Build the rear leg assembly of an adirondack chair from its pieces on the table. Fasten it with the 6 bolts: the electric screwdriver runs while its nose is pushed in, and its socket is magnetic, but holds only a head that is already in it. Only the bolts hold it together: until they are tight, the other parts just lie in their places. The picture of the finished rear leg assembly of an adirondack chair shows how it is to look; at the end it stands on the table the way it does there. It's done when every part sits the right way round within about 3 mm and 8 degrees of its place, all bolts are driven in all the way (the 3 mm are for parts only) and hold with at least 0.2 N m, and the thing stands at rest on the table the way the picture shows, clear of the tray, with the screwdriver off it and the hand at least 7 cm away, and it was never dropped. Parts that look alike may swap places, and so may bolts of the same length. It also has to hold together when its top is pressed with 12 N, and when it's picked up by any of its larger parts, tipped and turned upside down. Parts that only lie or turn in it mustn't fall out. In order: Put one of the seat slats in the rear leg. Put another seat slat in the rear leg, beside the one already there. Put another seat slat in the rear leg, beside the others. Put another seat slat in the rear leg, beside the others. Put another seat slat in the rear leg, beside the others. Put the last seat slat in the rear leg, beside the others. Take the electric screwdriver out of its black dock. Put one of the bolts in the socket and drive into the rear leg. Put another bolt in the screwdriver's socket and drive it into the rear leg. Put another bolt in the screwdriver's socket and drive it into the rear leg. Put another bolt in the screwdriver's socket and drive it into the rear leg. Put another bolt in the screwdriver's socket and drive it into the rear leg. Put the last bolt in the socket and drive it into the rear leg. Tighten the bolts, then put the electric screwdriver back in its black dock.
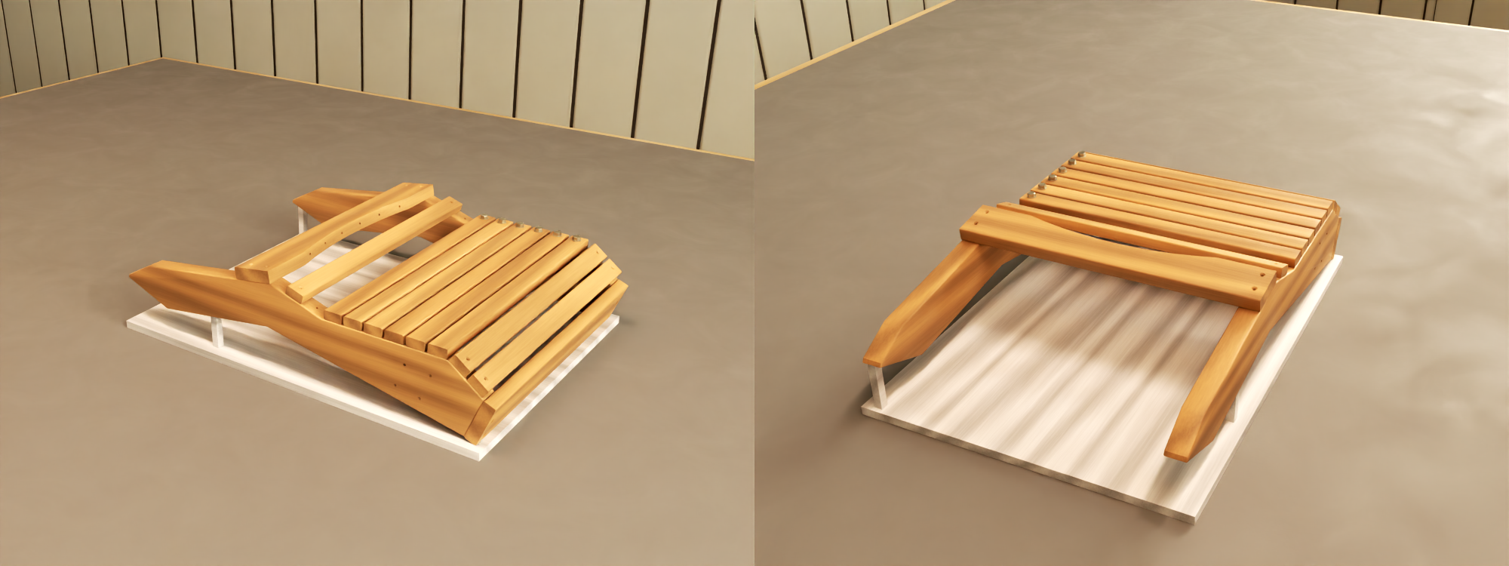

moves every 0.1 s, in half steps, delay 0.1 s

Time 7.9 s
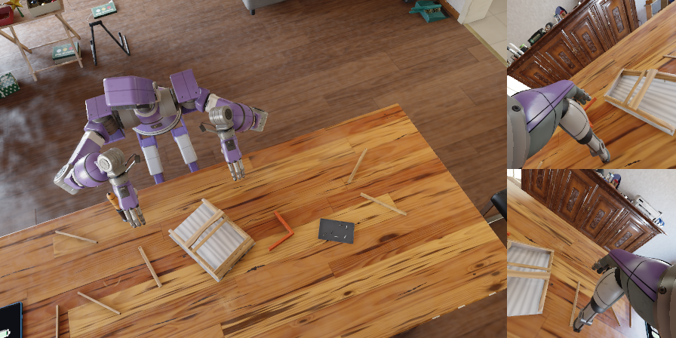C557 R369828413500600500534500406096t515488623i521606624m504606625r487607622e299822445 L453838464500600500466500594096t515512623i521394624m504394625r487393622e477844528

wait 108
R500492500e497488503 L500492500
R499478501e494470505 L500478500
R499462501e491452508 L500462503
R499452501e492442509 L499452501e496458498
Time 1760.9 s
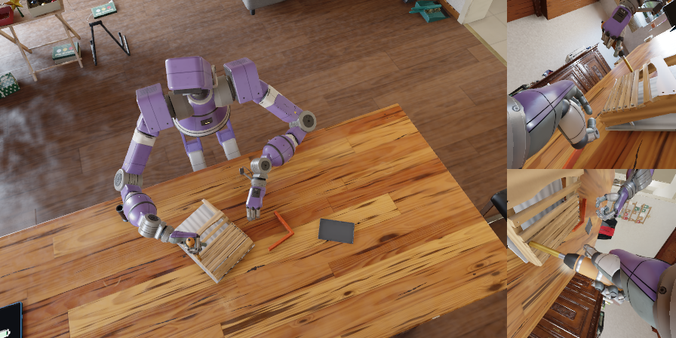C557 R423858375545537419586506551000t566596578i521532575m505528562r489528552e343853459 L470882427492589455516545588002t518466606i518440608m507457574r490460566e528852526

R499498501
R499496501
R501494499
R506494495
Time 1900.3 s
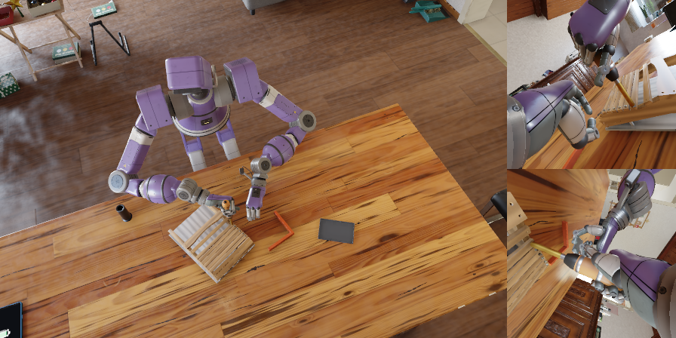C557 R454859413546537419586505551000t566596578i521532575m505528562r489528552e341846455 L470882427492589455516545588002t518466606i518440608m507457574r490460566e528852527

hold
hold
Re495490494
hold
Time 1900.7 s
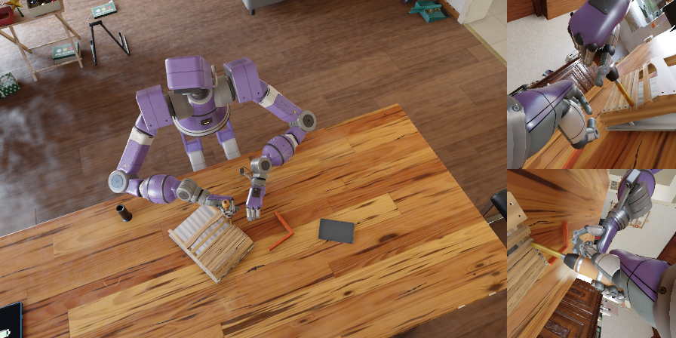C557 R454859413546537419586505551000t566596578i521532575m505528562r489528552e341846455 L470882427492589455516545588002t518466606i518440608m507457574r490460566e528852527

hold
hold
hold
R500508497
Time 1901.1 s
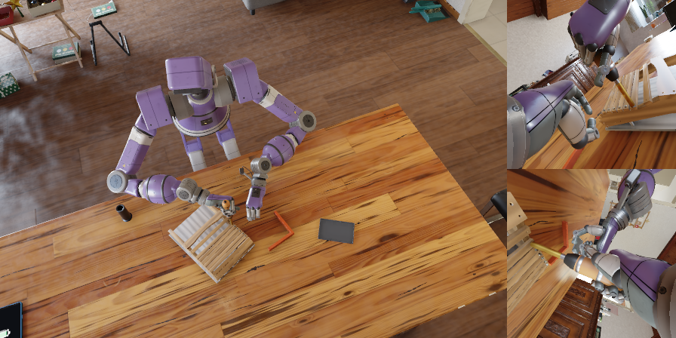C557 R454859413546537419586505551000t566596578i521532575m505528562r489528552e341845454 L470882427492589455516545588002t518466606i518440608m507457574r490460566e528852526

hold
hold
hold
hold
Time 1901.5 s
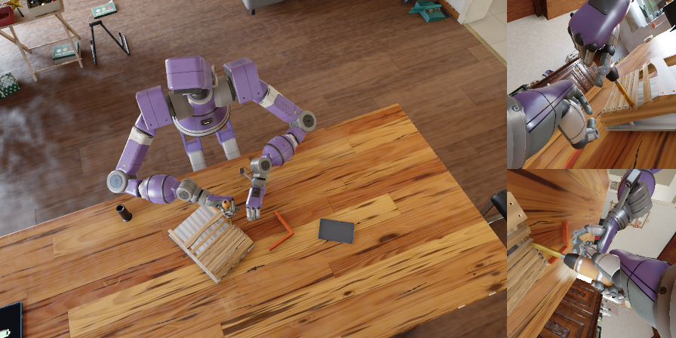C557 R454859413546537419586505551000t566596578i521532575m505528562r489528552e341844454 L470882427492589455516545588002t518466606i518440608m507457574r490460566e528852526

hold
hold
hold
hold
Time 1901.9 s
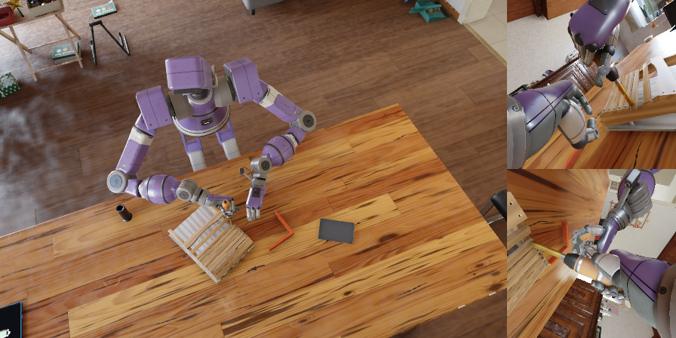C557 R454859413546537419586505551000t566596578i521532575m505528562r489528552e341844454 L470882427492589455516545588002t518466606i518440608m507457574r490460566e528852526

hold
hold
hold
hold
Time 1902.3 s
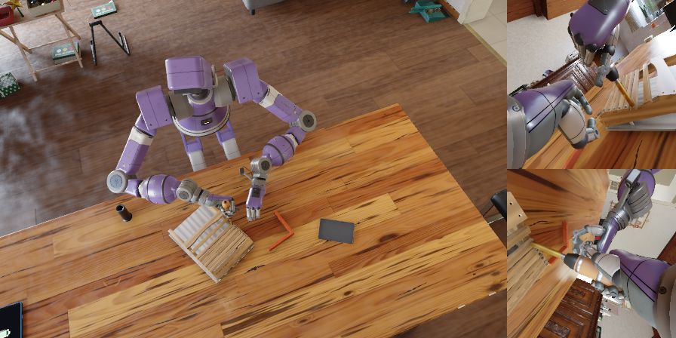C557 R454859413546537419586505551000t566596578i521532575m505528562r489528552e341844454 L470882427492589455516545588002t518466606i518440608m507457574r490460566e528852526

hold
hold
hold
hold
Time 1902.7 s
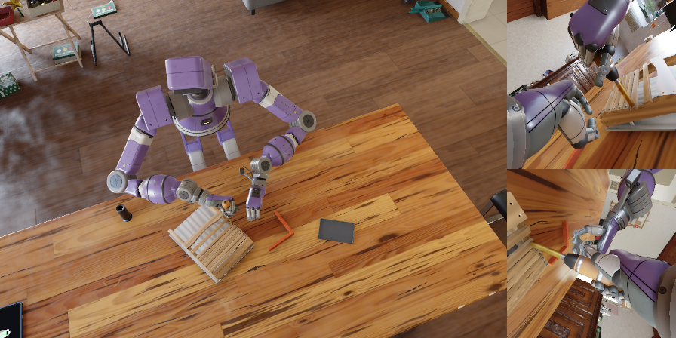C557 R454859413546537419586505551000t566596578i521532575m505528562r489528552e341844454 L470882427492589455516545588002t518466606i518440608m507457574r490460566e528852526

hold
hold
hold
hold
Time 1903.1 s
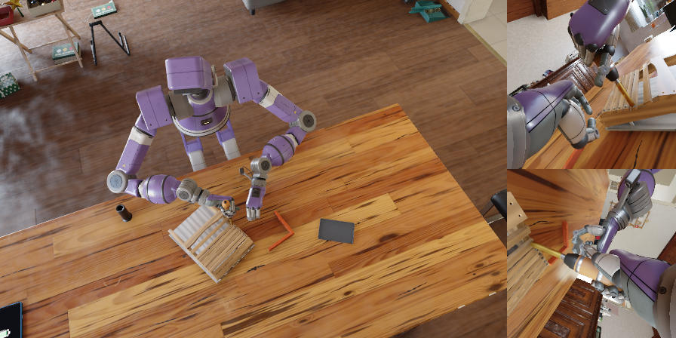C557 R454859413546537419586505551000t566596578i521532575m505528562r489528552e341844454 L470882427492589455516545588002t518466606i518440608m507457574r490460566e528852526

hold
hold
hold
hold
